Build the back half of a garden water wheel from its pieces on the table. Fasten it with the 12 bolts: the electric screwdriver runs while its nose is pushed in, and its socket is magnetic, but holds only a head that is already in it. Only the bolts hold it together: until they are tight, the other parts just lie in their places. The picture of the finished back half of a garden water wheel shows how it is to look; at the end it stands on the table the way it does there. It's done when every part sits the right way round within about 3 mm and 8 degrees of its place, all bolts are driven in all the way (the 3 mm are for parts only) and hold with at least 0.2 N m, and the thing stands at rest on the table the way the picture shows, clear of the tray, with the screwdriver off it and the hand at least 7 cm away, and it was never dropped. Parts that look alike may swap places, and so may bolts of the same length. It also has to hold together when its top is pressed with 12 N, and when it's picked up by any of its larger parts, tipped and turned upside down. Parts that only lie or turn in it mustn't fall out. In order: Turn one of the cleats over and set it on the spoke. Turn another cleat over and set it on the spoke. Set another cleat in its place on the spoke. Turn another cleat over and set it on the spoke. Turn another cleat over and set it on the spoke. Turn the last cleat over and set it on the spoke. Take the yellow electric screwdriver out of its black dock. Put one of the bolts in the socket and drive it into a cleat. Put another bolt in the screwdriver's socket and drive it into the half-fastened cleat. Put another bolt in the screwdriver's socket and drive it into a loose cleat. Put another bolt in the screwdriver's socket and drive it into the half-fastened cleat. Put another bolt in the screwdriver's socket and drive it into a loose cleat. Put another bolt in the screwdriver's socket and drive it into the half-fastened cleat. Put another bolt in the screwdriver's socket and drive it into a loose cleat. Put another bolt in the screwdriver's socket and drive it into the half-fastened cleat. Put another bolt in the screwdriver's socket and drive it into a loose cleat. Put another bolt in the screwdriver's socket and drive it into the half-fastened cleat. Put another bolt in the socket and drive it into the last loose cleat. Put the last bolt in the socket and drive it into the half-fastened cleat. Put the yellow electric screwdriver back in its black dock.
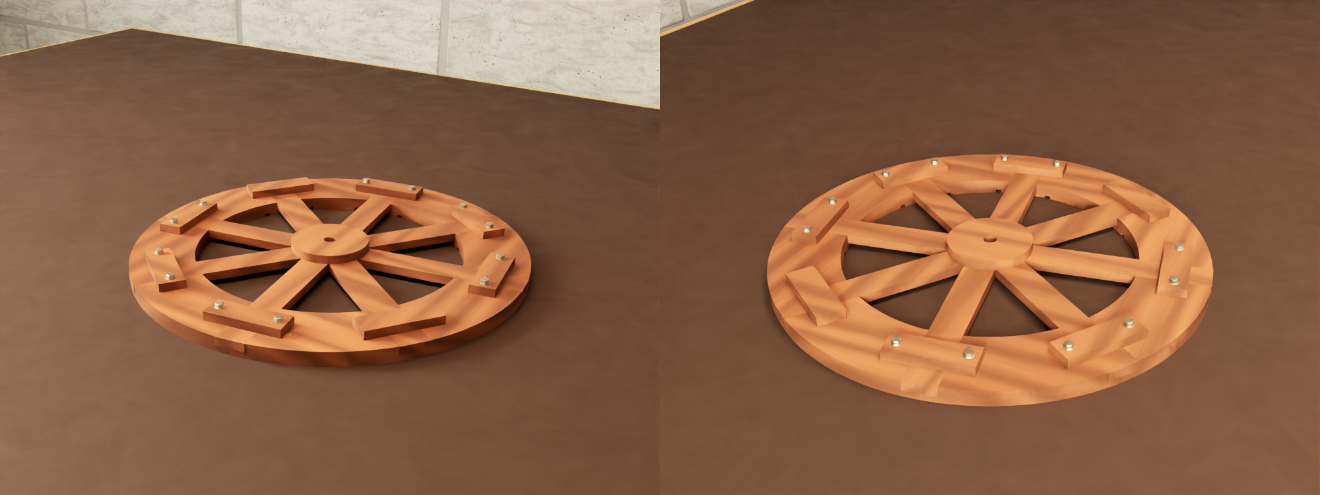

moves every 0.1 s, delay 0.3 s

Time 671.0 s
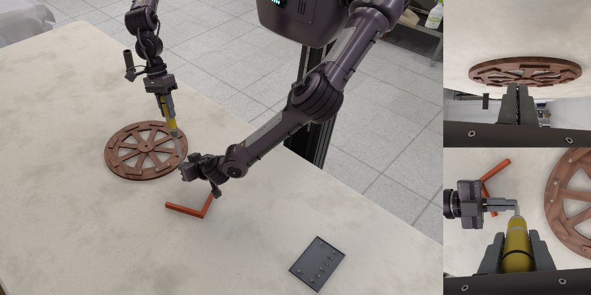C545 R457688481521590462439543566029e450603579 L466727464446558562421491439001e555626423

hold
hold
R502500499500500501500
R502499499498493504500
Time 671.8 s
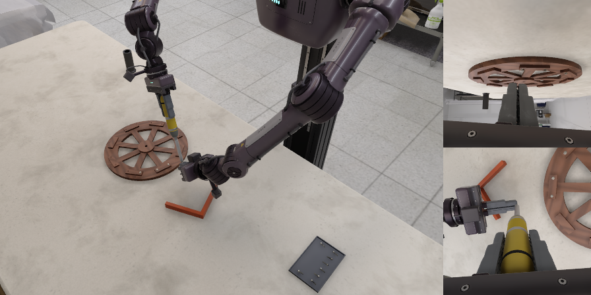C545 R457688481521590461436542564029e450603579 L466727464446558562421491439001e555626423

R503500500492464516500
R503500500495476511500
R502499500498491504500 L501498500500500501500
hold
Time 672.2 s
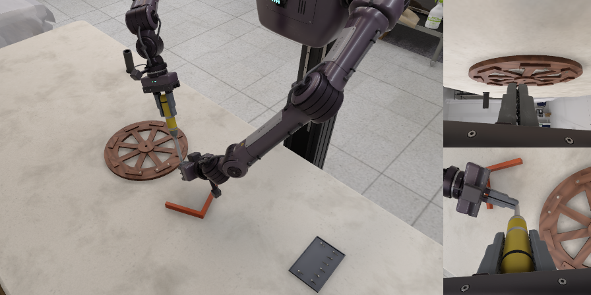C545 R457687481520590461407530521029e450601579 L466726464446557562421491439001e555626423

L502499499
hold
R502499500501502499500
R501498501503511495500
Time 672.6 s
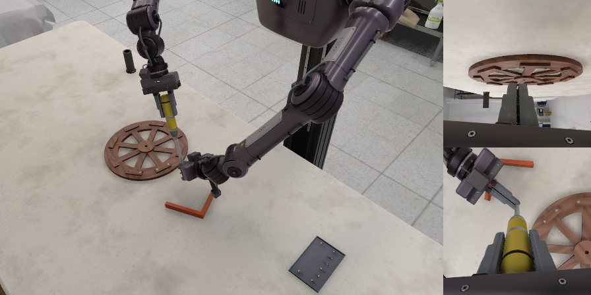C545 R458687481519590461403524506029e450601579 L466726464446557562421491439001e555626423

R501498501505521490500
R501498501507531486500
R501498501509538483500
R501498501510541482500e499501497
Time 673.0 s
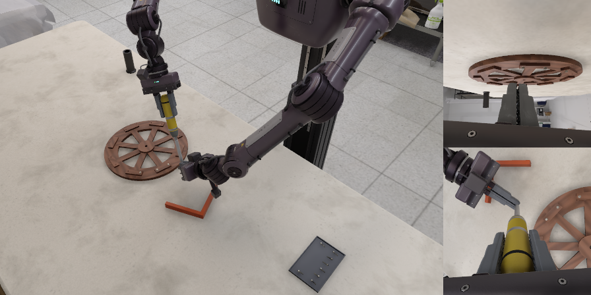C545 R458687481520590461408531523029e450601579 L466726464446557562421491439001e555626423

R501498501509537483500
R501498501505521490500
R502498501502507497500
R502498501
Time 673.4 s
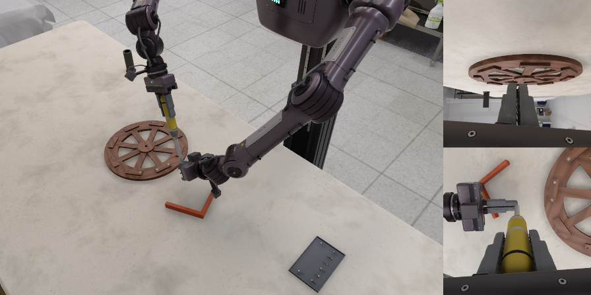C545 R457687481520590461446544572029e450602579 L466726464446556562421491440001e555626423

hold
hold
hold
hold
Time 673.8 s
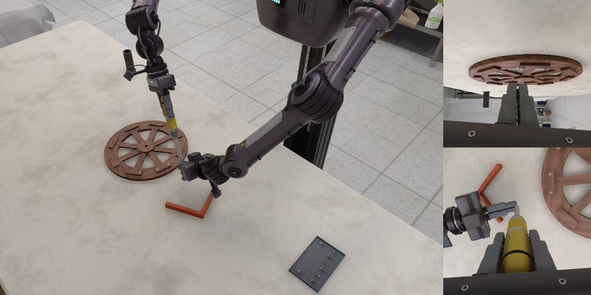C545 R457688481520590461452544576029e450602579 L466726464446557562421491439001e555626423

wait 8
L502500500500500500514
L502500500500500500508
hold
L501499500
hold
hold
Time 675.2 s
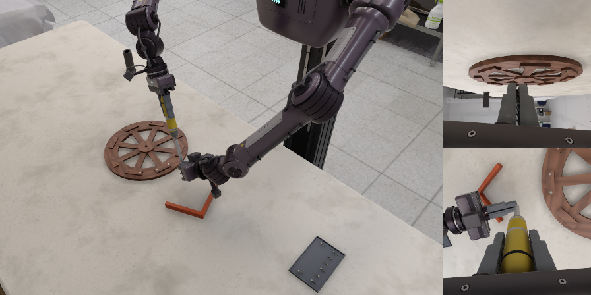C545 R457688481520590461452544576029e450602579 L466727464446557562421491439004e555627424

L502498501
R500495500 L504497498
R497492501500500501500 L507495494500499499500e507499494
R486491499503500502500 L513493487502495495500
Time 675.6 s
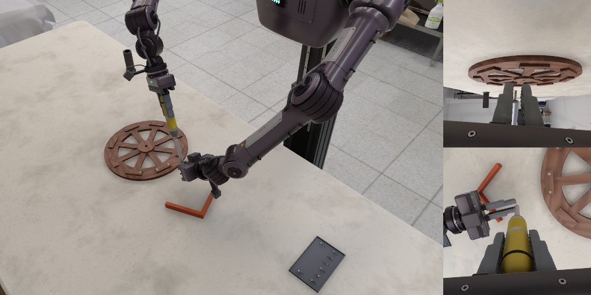C545 R457687481520590461452543576029e450602579 L466727464446557562421491439009e555627424

R474492496506500504500 L521493479504491490500
R460496491510501507500 L529493470507484482500
R451501487512501508500 L536494465510478475500
R447503486513501509500 L540494465511475472500
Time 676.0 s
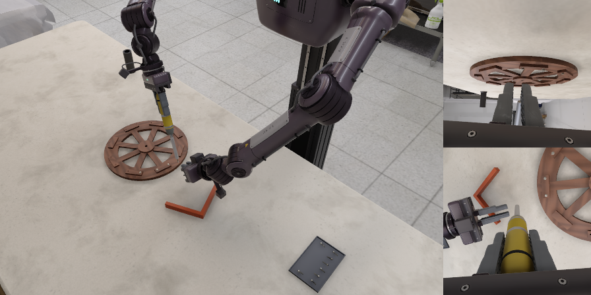C545 R451685481517592466451538578029e449602576 L471724459446559560425499434009e560623417

R447505487513501509500 L541495466511473471500
R455506489511501508500 L542496466511471471500
R467508492508501506500 L543498465510469472500
R482508497504501504500 L541500464508468474500
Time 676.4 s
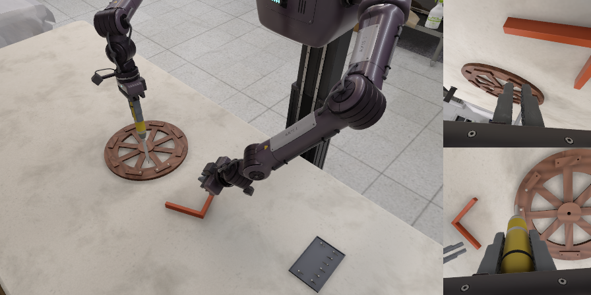C545 R428687474506599484448516584029e445603555 L488722443452571551462535415009e574615405

R493507500502500502500 L541502464507467475500
R499504501 L540501464507466476500
L540501464506465476500
L541504464505464478500
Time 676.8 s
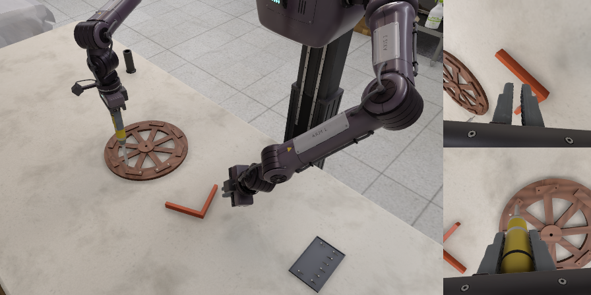C545 R418691472500600492448507585029e445604544 L505722427461583540523551417009e588611400

L543507465503463480500
L543509466502462481500
L542509466501461481500
L541509464500461483500
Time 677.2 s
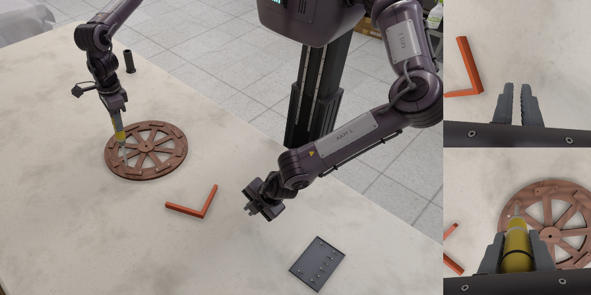C545 R417691472500600493448506585029e445604544 L523724411471592527577539449009e599609399

L541509462499461485500
L542510462497460487500
L543511463496460488500e507502502
L541512466495462489500
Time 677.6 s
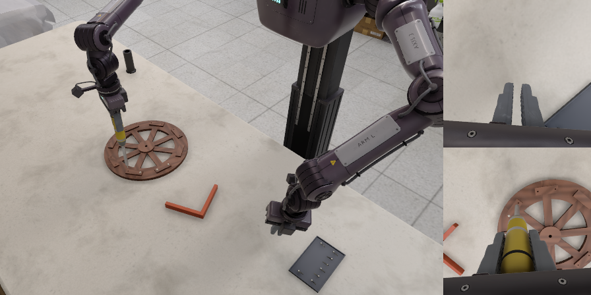C545 R418691472500600493448506585029e445604544 L541728395484598515599516504009e607609400

L535512470495465490500
L526513479496473492500
L516513487498483495500
L508509494499492498500
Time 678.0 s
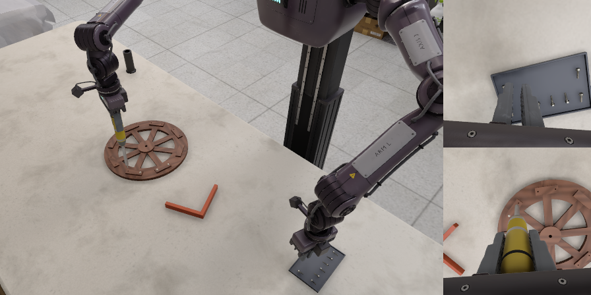C545 R418691472500600493448506585029e445604543 L557733381494600503585503553009e610610401

L502505498
hold
L501500502
hold
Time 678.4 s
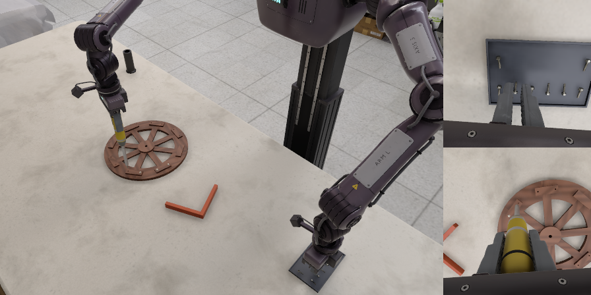C545 R418691472500600493448506585029e445604543 L563738375500600500571500570009e609614402

hold
hold
L500499501
hold
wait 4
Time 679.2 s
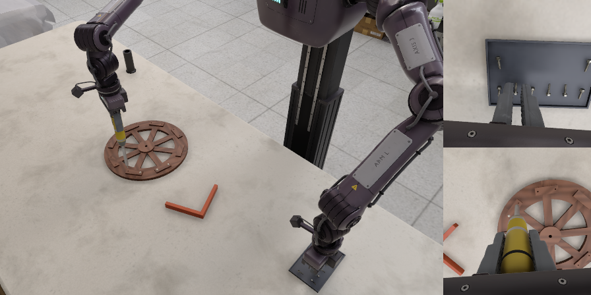C545 R418691472500600493448506585029e445604543 L563738376500600499571500570009e608614402

hold
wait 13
R501502500 L500502501
R500506499501500501500 L500506502
R500507499502500500500 L500507502
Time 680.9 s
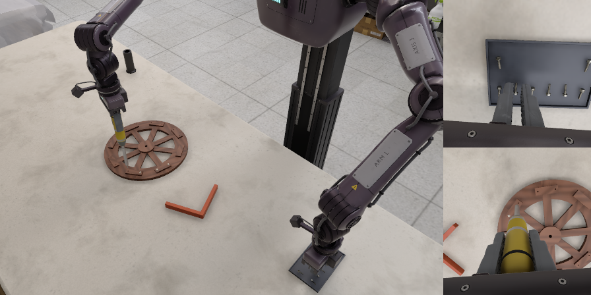C545 R418691472500600493448506585029e445604543 L563738376500600499571500570009e608614402

R501505499502500500500 L500505501
R501503499 L500504500
R501502499501500500500 L501504500
R500500500502500500500 L501503501
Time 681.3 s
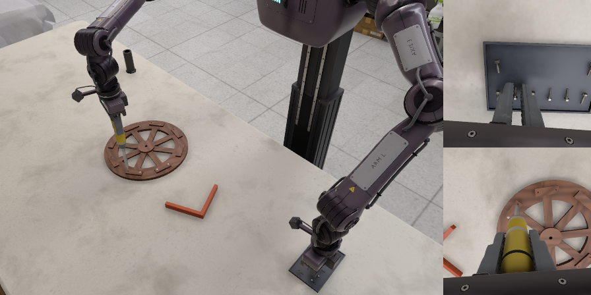C545 R417695471500600495448504586029e446605540 L563741376500600500571500570009e607616403

R500499499502500500500
R500499498502500500500 L500500501
R500499498
R501500498501500500500
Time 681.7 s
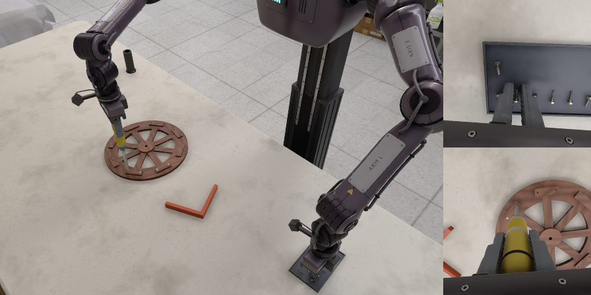C545 R417696470500600497448502586029e446605538 L563743376500600500571500570009e606617403

R500501499502500500500
R501501500
hold
hold
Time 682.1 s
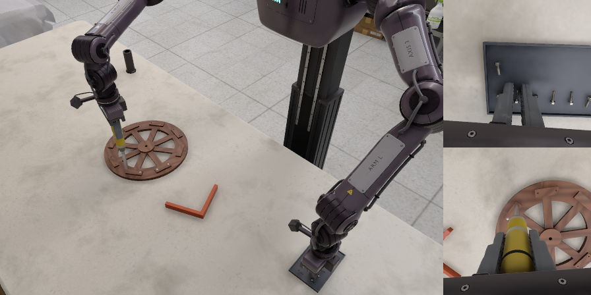C545 R417696469500600500448500586029e447605532 L563743376500600499571500570009e605617403

hold
hold
hold
hold
hold
